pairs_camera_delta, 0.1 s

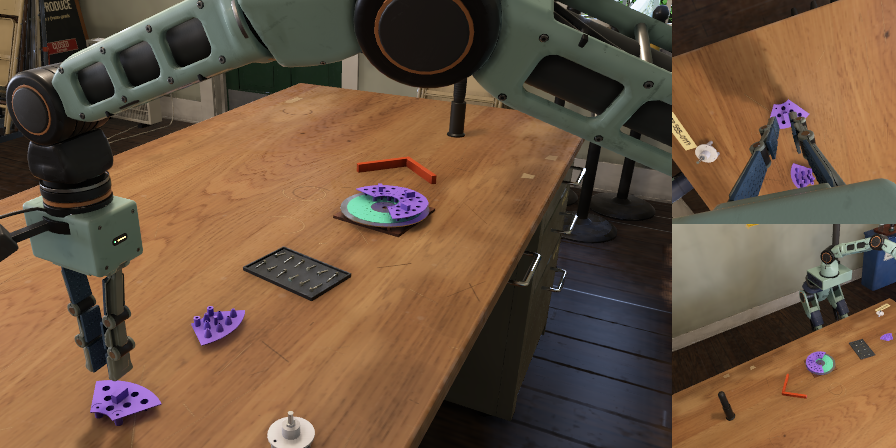R -249 142 700, 0 90 43, -88 -20 42, 21. Base. Camera 509, 1 -91 -42

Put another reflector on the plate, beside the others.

position x=-2 y=-1 z=+3 rotation rx=+0.1 ry=+0.8 rz=+0.4
